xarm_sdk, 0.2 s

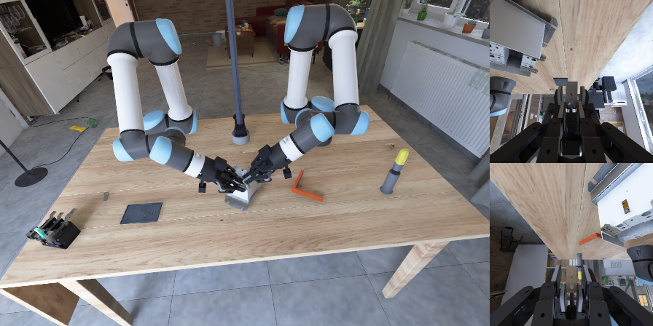R 540 -29 193, 1 79 -61, -100 1 -1, 32. L 540 7 222, 0 -79 -61, 100 0 0, 17. Camera 1102 -23 760, -76 2 -65, 8 100 -6
right.set_servo_cartesian([539.8, -28.9, 193.3, -179.5, 52.3, -90.1])
right.set_gripper_position(314)
left.set_servo_cartesian([539.8, 6.7, 222.0, 179.9, 52.1, 89.9])
left.set_gripper_position(165)

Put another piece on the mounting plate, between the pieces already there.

right.set_servo_cartesian([539.8, -46.8, 207.3, -179.4, 52.3, -90.0])
left.set_servo_cartesian([539.8, 6.8, 222.1, 179.9, 52.2, 89.9])
left.set_gripper_position(4)
